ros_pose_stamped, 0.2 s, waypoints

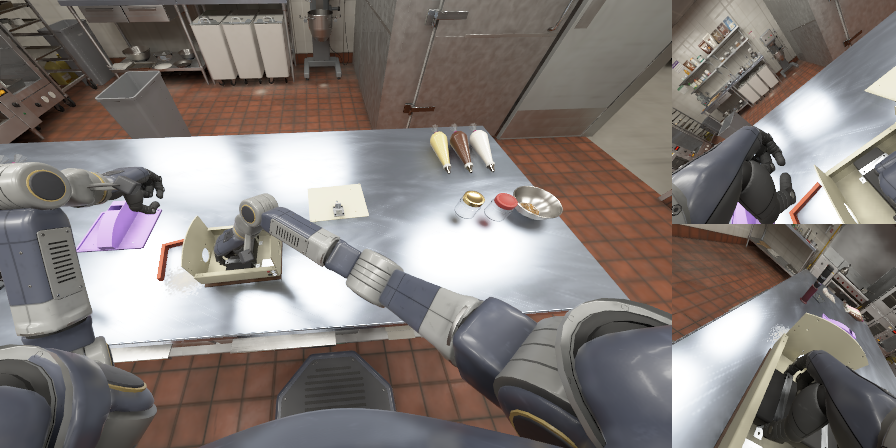R 436 263 64, -2 0 -100, -2 100 0, 47, tips 15 5 126, 15 88 126, 6 45 63, -10 43 56, -22 42 51. L 505 398 262, 14 0 -99, -99 0 -14, 3, tips 18 -34 106, 18 -60 108, 6 -44 74, -10 -40 66, -21 -39 60. Base. Camera 107 -3 672, 59 -5 -80, -7 -100 0
right_pose: {position: {x: 0.4358, y: 0.2630, z: 0.0640}, orientation: {x: 0.011, y: -1.000, z: -0.001, w: 0.010}}
right_gripper: {position: 0.0465}
right_thumb: {thumb_x: 0.0149, thumb_y: 0.0051, thumb_z: 0.1255}
right_index: {index_x: 0.0153, index_y: 0.0885, index_z: 0.1265}
right_middle: {middle_x: 0.0063, middle_y: 0.0448, middle_z: 0.0629}
right_ring: {ring_x: -0.0102, ring_y: 0.0429, ring_z: 0.0557}
right_little: {little_x: -0.0218, little_y: 0.0419, little_z: 0.0505}
left_pose: {position: {x: 0.5045, y: 0.3976, z: 0.2624}, orientation: {x: -0.705, y: 0.706, z: -0.049, w: 0.049}}
left_gripper: {position: 0.0035}
left_thumb: {thumb_x: 0.0176, thumb_y: -0.0336, thumb_z: 0.1061}
left_index: {index_x: 0.0184, index_y: -0.0601, index_z: 0.1078}
left_middle: {middle_x: 0.0063, middle_y: -0.0441, middle_z: 0.0737}
left_ring: {ring_x: -0.0101, ring_y: -0.0397, ring_z: 0.0661}
left_little: {little_x: -0.0213, little_y: -0.0391, little_z: 0.0596}
base: {forward: 0.0000, left: 0.0000, turn_left: 0.000}

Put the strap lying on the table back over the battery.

right_pose: {position: {x: 0.4344, y: 0.2632, z: 0.0613}, orientation: {x: 0.011, y: -1.000, z: -0.002, w: 0.010}}
right_gripper: {position: 0.0315}
right_thumb: {thumb_x: 0.0152, thumb_y: 0.0243, thumb_z: 0.1244}
right_index: {index_x: 0.0163, index_y: 0.0707, index_z: 0.1260}
right_middle: {middle_x: 0.0063, middle_y: 0.0446, middle_z: 0.0630}
right_ring: {ring_x: -0.0106, ring_y: 0.0422, ring_z: 0.0564}
right_little: {little_x: -0.0213, little_y: 0.0420, little_z: 0.0513}
left_pose: {position: {x: 0.5043, y: 0.3976, z: 0.2625}, orientation: {x: -0.705, y: 0.706, z: -0.050, w: 0.049}}
left_gripper: {position: 0.0032}
left_index: {index_x: 0.0181, index_y: -0.0593, index_z: 0.1076}
left_middle: {middle_x: 0.0063, middle_y: -0.0442, middle_z: 0.0731}
left_ring: {ring_x: -0.0101, ring_y: -0.0405, ring_z: 0.0652}
left_little: {little_x: -0.0212, little_y: -0.0391, little_z: 0.0593}
base: {forward: 0.0000, left: -0.0001, turn_left: 0.000}
